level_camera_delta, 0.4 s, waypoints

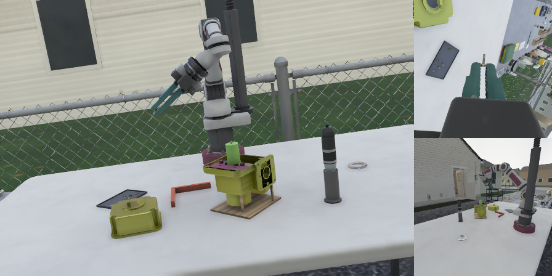R -166 182 1216, -80 60 4, -60 -79 -9, 6. Camera 1258, -3 23 97, 99 14 0

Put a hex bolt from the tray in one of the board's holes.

R546480477529453514494
